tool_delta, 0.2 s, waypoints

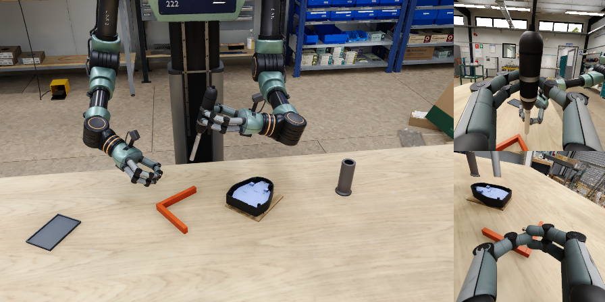R -185 629 877, 79 35 -49, -41 -28 -87, 0, tips 0 -4 129, 12 4 131, -12 3 130. L -50 446 908, -95 -26 -15, -16 -1 99, 24, tips 0 21 145, 12 -21 145, -12 -20 146. Base. Camera 720, 0 52 85, 100 0 0

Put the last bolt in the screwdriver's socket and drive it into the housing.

R513488510494505530500t500503498i500497498m500497498 L502499501499502500485t500472487i500521492m500524490 B500500500
